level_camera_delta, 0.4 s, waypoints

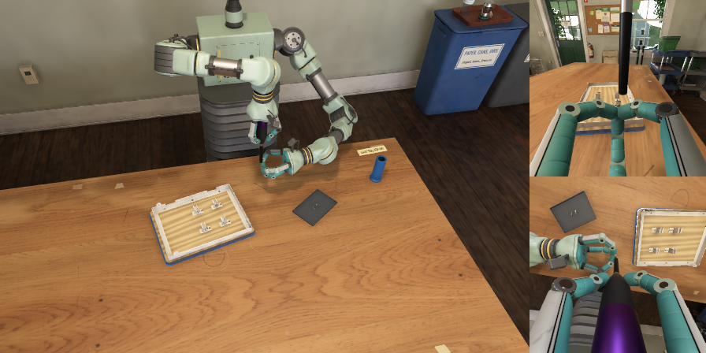R 2 868 985, -2 100 -2, -100 -2 9, 24, tips 0 -22 145, 17 8 144, -17 8 144. L 4 1011 979, -94 7 -33, -32 -51 80, 0, tips 0 8 131, 7 -4 131, -6 -4 131. Base. Camera 1165, 1 73 68, 100 -2 0

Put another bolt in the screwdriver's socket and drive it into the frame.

R505504495500505500485t502525485i469479473m523487485 L500500500500500500500t500499499i497502498m502501499 B500500500
